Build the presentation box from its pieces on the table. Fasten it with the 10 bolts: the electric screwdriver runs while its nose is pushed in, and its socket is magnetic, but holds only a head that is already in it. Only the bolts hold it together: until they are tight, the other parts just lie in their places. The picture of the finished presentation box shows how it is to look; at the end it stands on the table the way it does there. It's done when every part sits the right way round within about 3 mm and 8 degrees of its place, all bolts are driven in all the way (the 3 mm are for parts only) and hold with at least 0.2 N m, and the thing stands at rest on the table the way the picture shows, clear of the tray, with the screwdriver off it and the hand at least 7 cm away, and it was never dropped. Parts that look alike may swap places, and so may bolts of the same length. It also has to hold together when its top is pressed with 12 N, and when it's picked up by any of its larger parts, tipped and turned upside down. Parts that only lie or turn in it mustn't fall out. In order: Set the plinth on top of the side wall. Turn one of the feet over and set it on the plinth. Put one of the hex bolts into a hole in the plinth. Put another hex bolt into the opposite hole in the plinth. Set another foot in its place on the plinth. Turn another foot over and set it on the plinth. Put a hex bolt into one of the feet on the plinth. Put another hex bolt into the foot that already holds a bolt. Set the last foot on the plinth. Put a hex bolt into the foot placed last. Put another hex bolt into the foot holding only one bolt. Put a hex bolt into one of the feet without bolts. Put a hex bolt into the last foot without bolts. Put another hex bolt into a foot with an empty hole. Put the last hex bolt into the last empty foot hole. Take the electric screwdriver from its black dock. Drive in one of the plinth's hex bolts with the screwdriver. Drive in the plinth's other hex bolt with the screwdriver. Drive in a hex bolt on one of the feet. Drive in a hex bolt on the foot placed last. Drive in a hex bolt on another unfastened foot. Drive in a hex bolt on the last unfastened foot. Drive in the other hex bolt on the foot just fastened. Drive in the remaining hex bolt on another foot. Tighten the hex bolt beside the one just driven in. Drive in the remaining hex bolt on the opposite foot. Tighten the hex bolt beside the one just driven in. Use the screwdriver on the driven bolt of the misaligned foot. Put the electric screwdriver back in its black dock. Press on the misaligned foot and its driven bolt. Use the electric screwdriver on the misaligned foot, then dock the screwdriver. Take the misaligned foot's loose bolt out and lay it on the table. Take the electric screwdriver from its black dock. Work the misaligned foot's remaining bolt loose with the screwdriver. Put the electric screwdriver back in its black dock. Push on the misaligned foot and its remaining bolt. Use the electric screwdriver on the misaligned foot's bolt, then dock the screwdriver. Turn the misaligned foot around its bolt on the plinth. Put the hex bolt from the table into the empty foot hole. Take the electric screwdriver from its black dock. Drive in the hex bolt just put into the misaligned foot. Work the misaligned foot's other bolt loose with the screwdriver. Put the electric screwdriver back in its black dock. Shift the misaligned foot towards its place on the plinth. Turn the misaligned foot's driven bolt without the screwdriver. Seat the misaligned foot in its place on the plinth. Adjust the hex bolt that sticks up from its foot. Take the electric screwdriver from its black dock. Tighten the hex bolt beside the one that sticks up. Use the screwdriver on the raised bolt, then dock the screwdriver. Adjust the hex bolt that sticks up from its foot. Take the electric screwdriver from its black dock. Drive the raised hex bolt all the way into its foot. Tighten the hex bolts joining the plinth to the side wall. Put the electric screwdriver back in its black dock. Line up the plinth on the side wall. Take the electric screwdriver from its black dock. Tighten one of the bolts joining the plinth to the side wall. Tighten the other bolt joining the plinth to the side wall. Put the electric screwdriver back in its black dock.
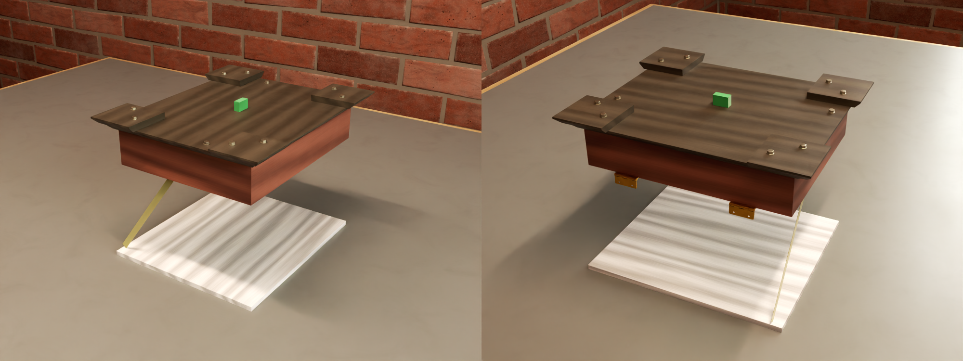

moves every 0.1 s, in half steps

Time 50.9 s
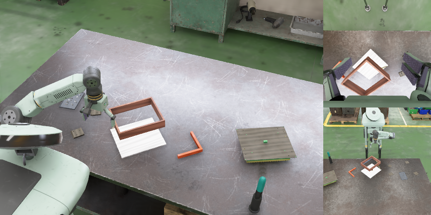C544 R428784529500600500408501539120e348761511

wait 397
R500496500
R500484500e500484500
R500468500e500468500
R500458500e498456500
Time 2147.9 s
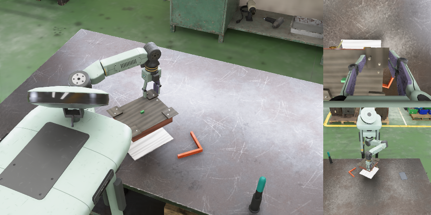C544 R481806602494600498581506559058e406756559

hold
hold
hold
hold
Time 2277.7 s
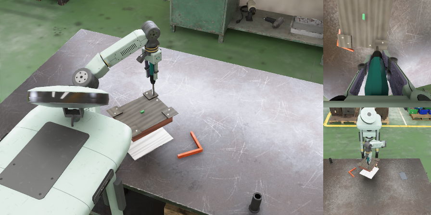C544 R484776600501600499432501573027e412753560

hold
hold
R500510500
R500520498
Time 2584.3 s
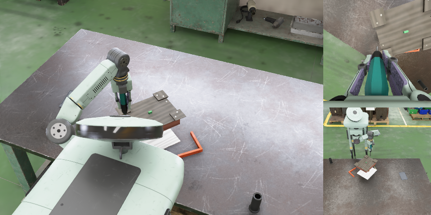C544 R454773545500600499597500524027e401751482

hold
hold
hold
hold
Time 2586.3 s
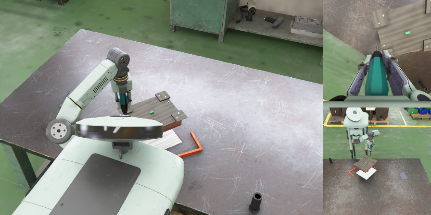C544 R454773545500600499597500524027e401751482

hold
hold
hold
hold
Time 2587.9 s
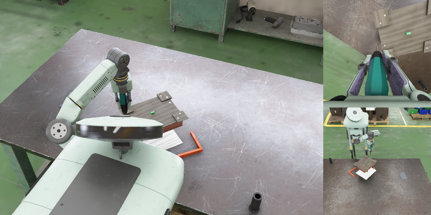C544 R454773545500600499597500524027e401751482

hold
hold
hold
hold
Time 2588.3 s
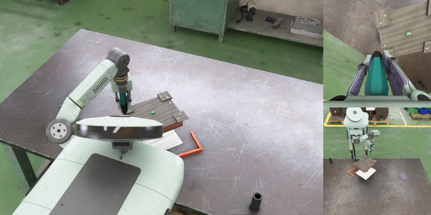C544 R454773545500600499597500524027e401751482

hold
hold
hold
hold
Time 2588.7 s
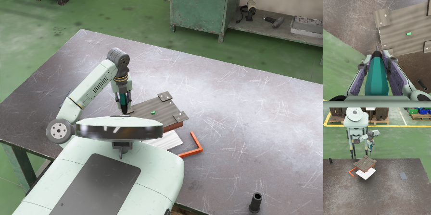C544 R454773545500600499597500524027e401751482

hold
hold
hold
hold
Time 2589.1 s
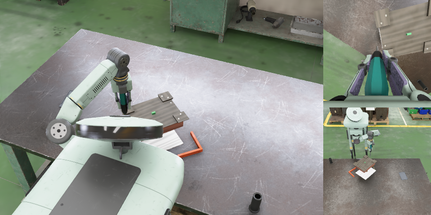C544 R454773545500600499597500524027e401751482

hold
hold
hold
hold
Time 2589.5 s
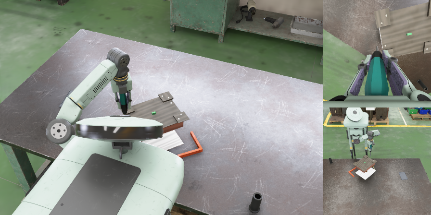C544 R454773545500600499597500524027e401751482

hold
hold
hold
hold
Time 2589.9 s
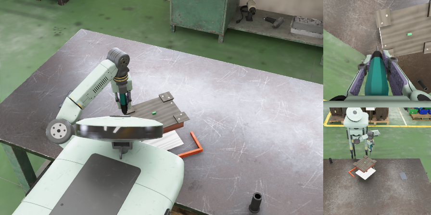C544 R454773545500600499597500524027e401751482

hold
hold
hold
hold
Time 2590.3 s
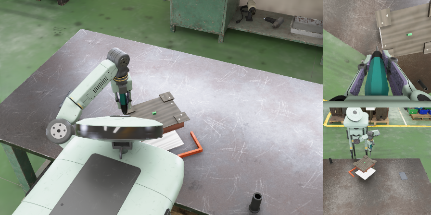C544 R454773545500600499597500524027e401751482

hold
hold
hold
hold
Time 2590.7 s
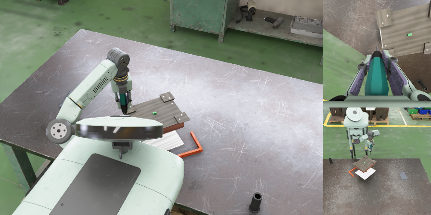C544 R454773545500600499597500524027e401751482

hold
hold
R502498500
R506498501500502500500
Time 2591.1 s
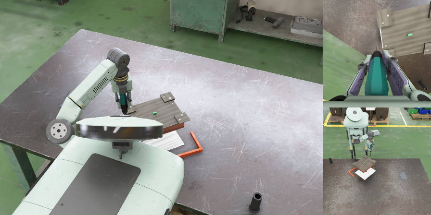C544 R454773545501600499597500524027e401751483

R514498502500504500500e503510516
R523500504500506500500
R531500505500510500500
R537498504500512500500
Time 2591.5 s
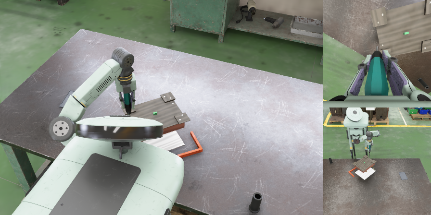C544 R459774546500600499598500519027e403752486

R541498503502512500500
R539498505502512500500
R536498506500510500500
R527498503500508500500
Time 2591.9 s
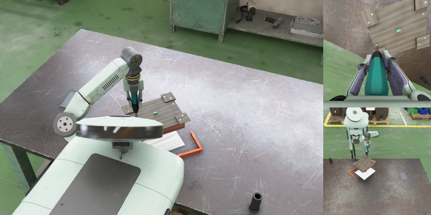C544 R467773547500600500599500511027e406751491

R516498501
hold
hold
hold
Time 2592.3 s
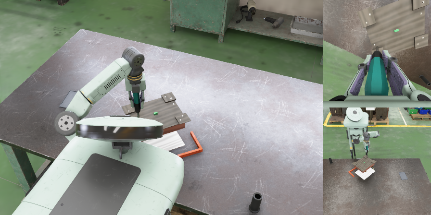C544 R468773547500600500599500510027e407751492

hold
hold
hold
hold
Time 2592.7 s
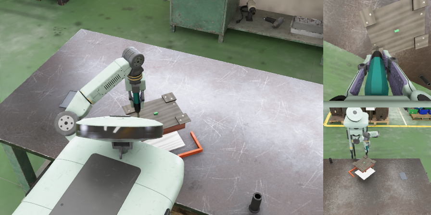C544 R468773547500600500599500510027e407751492

hold
hold
hold
hold
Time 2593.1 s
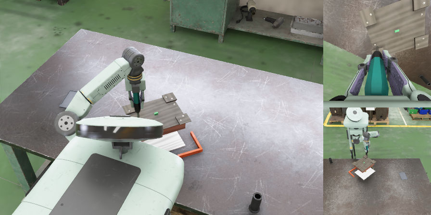C544 R468773547500600500599500510027e407751492

hold
hold
hold
hold
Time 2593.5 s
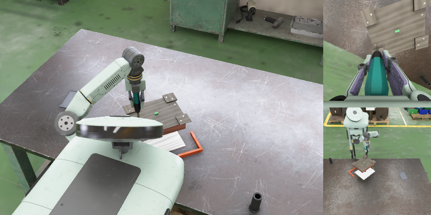C544 R468773547500600500599500510027e407751492

hold
hold
hold
hold
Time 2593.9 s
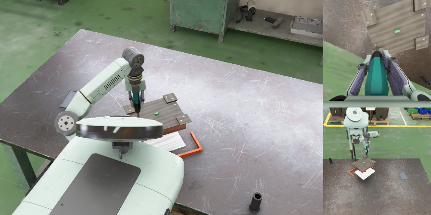C544 R468773547500600500599500510027e407751492

hold
hold
hold
hold
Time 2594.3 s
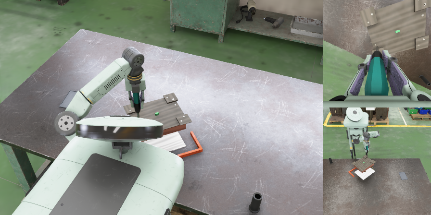C544 R468773547500600500599500510027e407751492

hold
hold
hold
hold
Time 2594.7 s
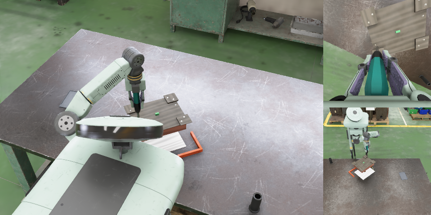C544 R468773547500600500599500510027e407751492

hold
hold
hold
hold
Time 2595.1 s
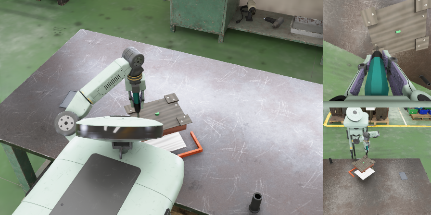C544 R468773547500600500599500510027e407751492

hold
hold
hold
hold
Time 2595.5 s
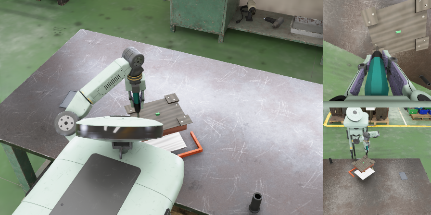C544 R468773547500600500599500510027e407751492

hold
hold
hold
hold
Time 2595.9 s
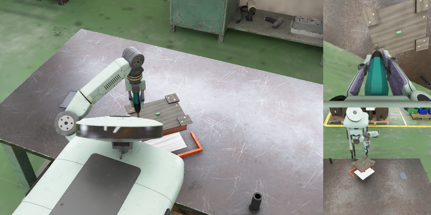C544 R468773547500600500599500510027e407751492

hold
hold
hold
hold
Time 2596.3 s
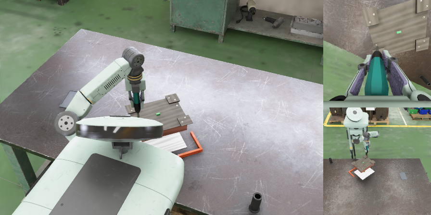C544 R468773547500600500599500510027e407751492

hold
hold
hold
hold
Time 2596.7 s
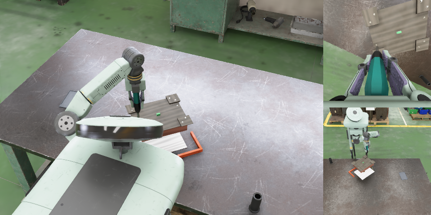C544 R468773547500600500599500510027e407751492

hold
hold
hold
hold
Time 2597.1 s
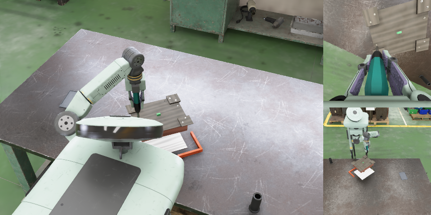C544 R468773547500600500599500510027e407751492

hold
hold
hold
hold
